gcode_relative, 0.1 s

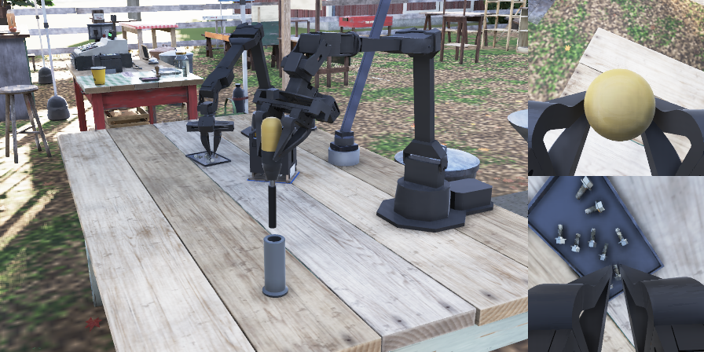R 382 -194 30, -1 -3 -100, -91 42 0, 9. L 539 654 267, 50 18 -85, 36 -93 1, 35. Camera 897 1484 525, -36 -88 -31, -92 39 -2

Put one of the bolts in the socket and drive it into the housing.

T1 G91 G1 X-0.2 Y0.7 Z-4.1 A0.1 B0.1 C-0.1 S9.0
T2 G91 G1 X0.0 Y0.0 Z0.0 A0.0 B0.0 C0.0 S25.4
